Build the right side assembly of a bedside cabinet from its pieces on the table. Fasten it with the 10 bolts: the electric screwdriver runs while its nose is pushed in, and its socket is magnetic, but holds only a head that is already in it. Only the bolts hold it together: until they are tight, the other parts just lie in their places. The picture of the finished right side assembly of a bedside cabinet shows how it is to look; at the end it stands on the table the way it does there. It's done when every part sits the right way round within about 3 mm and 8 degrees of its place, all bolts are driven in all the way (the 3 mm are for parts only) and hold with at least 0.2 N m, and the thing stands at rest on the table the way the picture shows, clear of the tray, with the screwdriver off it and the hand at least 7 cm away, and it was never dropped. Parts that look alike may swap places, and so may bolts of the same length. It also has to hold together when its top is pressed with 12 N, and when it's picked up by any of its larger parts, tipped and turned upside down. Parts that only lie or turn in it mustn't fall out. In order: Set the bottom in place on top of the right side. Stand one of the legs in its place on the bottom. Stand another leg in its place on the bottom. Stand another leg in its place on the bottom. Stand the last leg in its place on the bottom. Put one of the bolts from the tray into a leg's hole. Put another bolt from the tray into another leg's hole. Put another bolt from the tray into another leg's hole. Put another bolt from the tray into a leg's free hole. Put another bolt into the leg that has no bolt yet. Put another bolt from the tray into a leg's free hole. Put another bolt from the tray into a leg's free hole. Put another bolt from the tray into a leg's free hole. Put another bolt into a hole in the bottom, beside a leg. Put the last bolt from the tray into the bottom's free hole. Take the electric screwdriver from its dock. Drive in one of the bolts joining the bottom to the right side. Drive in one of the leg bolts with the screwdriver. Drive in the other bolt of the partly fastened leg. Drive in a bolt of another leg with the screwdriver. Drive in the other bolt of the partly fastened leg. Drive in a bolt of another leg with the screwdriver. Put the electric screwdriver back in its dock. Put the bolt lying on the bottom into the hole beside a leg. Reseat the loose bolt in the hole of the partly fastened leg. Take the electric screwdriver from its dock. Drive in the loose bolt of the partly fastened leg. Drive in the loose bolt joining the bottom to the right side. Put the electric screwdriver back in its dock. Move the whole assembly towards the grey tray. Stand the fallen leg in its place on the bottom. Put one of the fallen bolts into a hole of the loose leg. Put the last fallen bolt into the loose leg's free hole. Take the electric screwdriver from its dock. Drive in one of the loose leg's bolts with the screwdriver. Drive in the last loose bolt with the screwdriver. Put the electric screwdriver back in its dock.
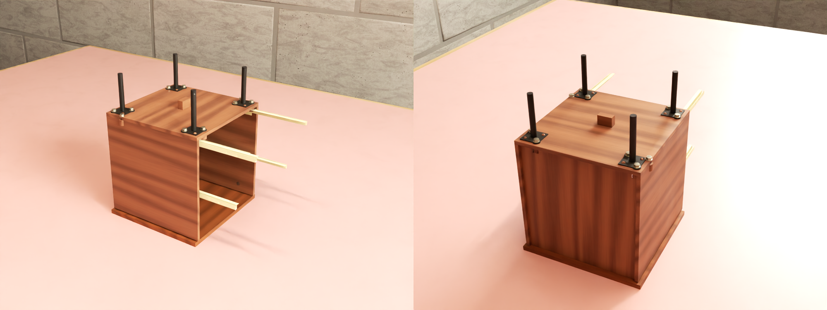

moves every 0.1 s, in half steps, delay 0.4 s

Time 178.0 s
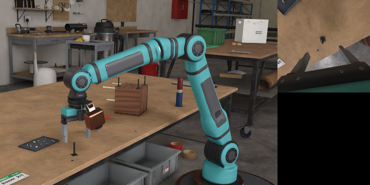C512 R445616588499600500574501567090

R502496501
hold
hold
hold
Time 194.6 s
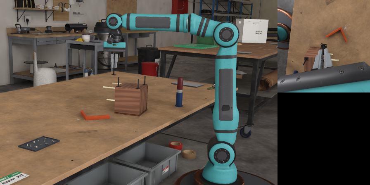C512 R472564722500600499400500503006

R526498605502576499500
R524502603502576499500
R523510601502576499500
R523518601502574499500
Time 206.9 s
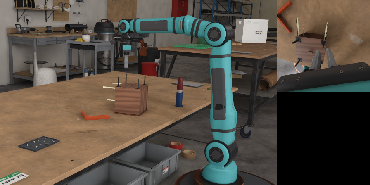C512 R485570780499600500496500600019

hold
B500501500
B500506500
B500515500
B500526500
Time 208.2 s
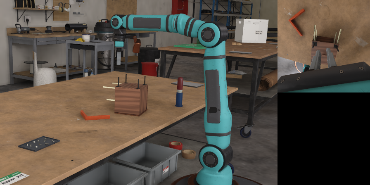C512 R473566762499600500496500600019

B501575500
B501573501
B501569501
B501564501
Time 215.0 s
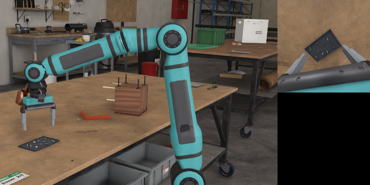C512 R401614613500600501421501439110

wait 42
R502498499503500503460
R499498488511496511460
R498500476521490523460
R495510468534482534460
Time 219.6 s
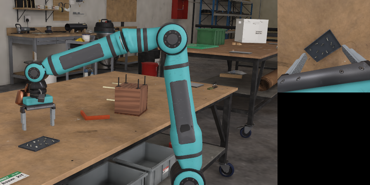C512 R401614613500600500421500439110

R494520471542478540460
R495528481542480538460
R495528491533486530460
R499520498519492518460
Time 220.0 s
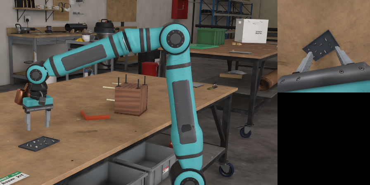C512 R401614610492599508423499436070

R500508500508496508473
hold
hold
hold
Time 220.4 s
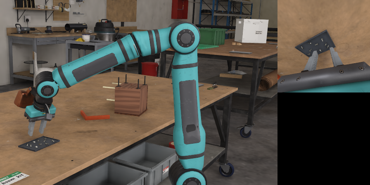C512 R400619607471591528430500428030

R502498501
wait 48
R502502499506500507500
R502508499514500515500
R502518499526500526500
R504524499533500537500
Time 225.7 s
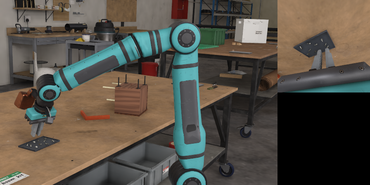C512 R399619607469590529431500427012

R505528496538500541500
R505526496539500543500
R503520497533500537500
R501516498524500529500
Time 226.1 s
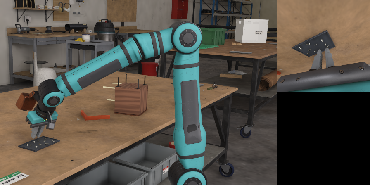C512 R399622607461584538431500428012

R502514499515500517500
R502516501
hold
R504504501
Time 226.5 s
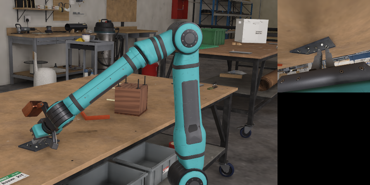C512 R400626606444563554431500428012

hold
hold
hold
hold
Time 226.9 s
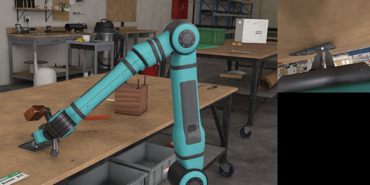C512 R400629606441557557431500428012

R502498499
R502500499
R502504499
R502504499
R502504499
R502504499
R502504499
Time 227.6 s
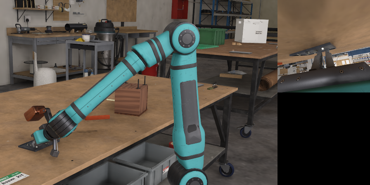C512 R400630606441557557431500428012

R502504499
R502498501
hold
hold
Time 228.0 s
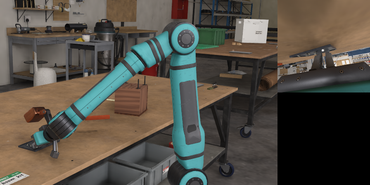C512 R400631606441557557431500428012

hold
hold
hold
hold
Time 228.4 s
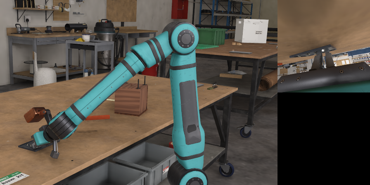C512 R400631606441557557431500428012

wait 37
R502498501
hold
hold
hold
hold
hold
hold
R502498501500498500488
hold
hold
hold
hold
hold
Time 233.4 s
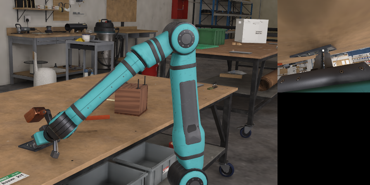C512 R400631606440557556431500427006

hold
hold
hold
hold
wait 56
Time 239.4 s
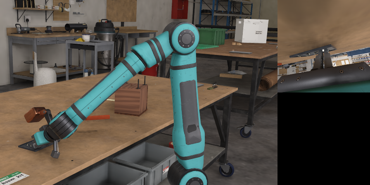C512 R400631606440557556432500427005

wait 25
R502496499498502501500
R504476499492502494500
R507450502484502488500
R516420522474508488500
R529406546466516497500
R540404570462524506500
R545406583464528512500
R548410593464532514500
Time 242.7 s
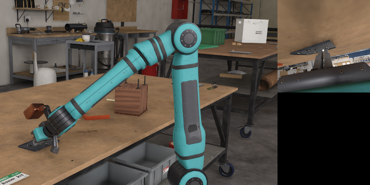C512 R401626606443563554431499428005

R550412598465534516500
R551412598467536515500
R555414595467536515500
R556416592468536513500
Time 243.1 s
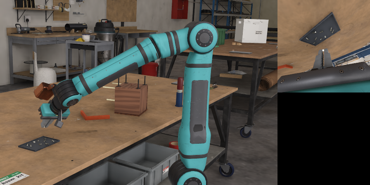C512 R407610618448572546422482440005

R556416591466536513500
R554418593468536513500
R550418594468538513500
R553416595468538511500
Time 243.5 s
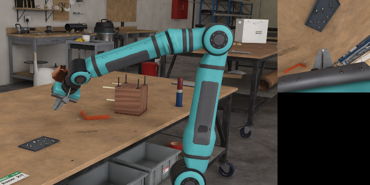C512 R416596634450576541414464463005

R555416595467540509500
R560424600467540509500
R559432604467542509500
R558446608467544509500
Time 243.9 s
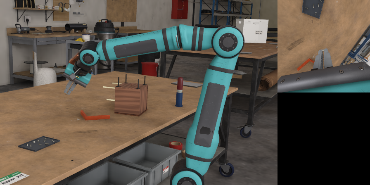C512 R425582651452580536413452491005

R557456611465544508500
R563468616466546505500
R565476619466546505500
R567488618468546505500
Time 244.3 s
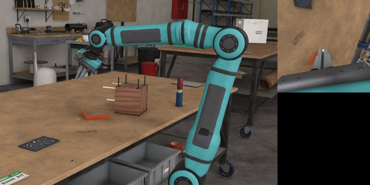C512 R435569668455584530417448522005

R567496617468546505500
R565508617468546503500
R564514620469546500500
R565524619471544500500
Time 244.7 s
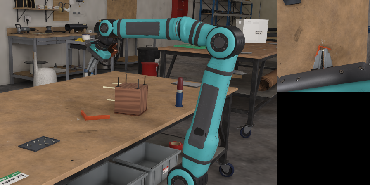C512 R446563688458588523430452553005

R565530619471544500500
R567536617471544500500
R564538615472544497500
R564540613472544497500
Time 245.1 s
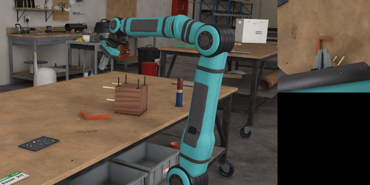C512 R457564708461590517449464578005

R563544611472544495500
R563546609474542495500
R559552604476540494500
R542560586480534495500
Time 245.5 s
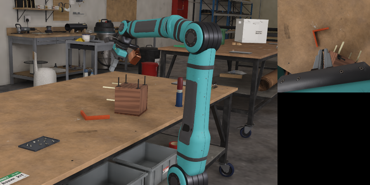C512 R468570728464593510472479593005

R524568564485526498500
R506568538
R496558518498506499500
R495538504
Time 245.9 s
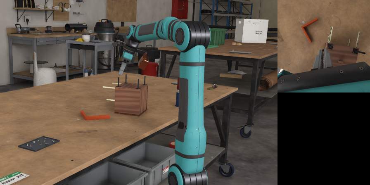C512 R479578747467594504496495600005

hold
hold
hold
hold
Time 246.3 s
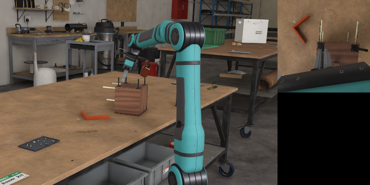C512 R480590754468595502505500600005

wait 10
R501498496
R498500494
R498502494
R499504496
R501504498
R501504498
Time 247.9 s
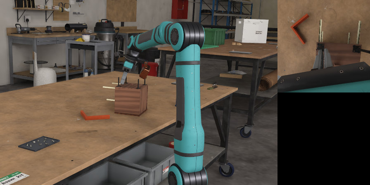C512 R480591754468595502505500600005

R501504498
R502506499
R501498498
hold
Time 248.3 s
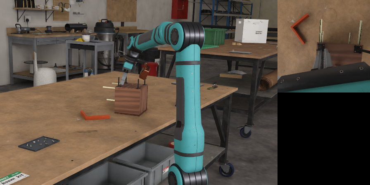C512 R480592754468595502505500600005

hold
hold
hold
hold
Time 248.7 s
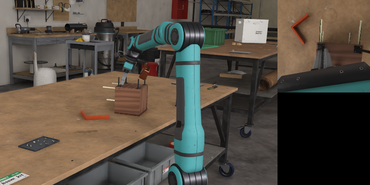C512 R480592754468595502505500600005

hold
R501496498
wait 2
R499498496
R499500496
R501502498
R501504498
R501498498
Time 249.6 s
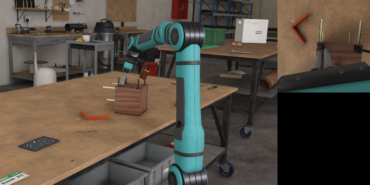C512 R480592754468595502505500600005

hold
hold
hold
hold
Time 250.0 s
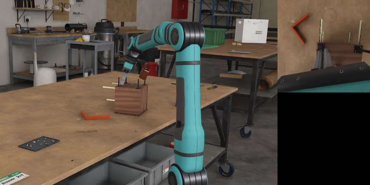C512 R480592754468595502505500600005

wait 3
R502498499
R501498502
hold
R498500499
hold
R498498494
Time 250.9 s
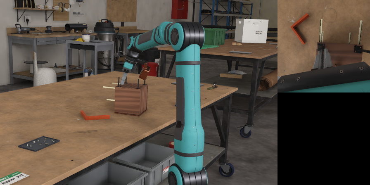C512 R480592754468595502505500600005

R500498494
hold
R502498493
R503498495
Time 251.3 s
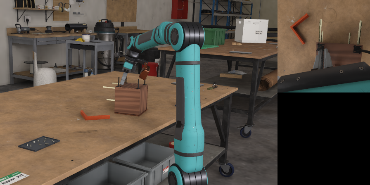C512 R480592754468595502505500600005

hold
R503498497
R504498499
R504498501
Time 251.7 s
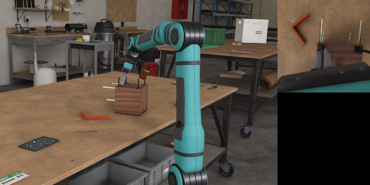C512 R480592753468595502505500600005

hold
R502500501
R499500498
hold
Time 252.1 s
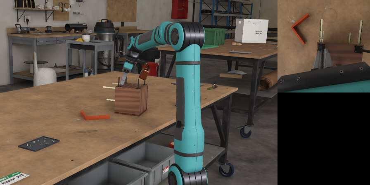C512 R480592753468595502505500600005

hold
hold
hold
hold
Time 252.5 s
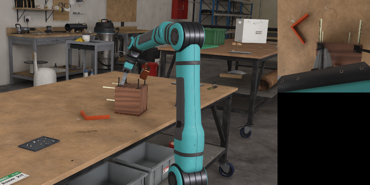C512 R480592754468595502505500600005

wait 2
R498498494
R498498492
R497500490
R500498494
hold
R504500499
R502500501
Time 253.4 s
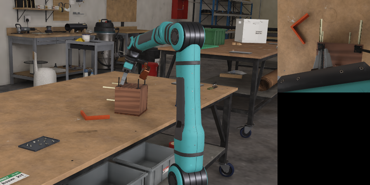C512 R480592753468595502505500600005

R503498503
hold
R501498502
R499500502
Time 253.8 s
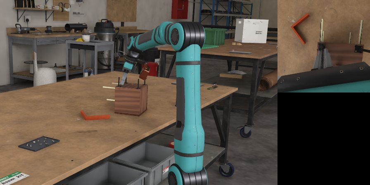C512 R480592753468595502505500600005

hold
R498498501
R498498499
R497498497
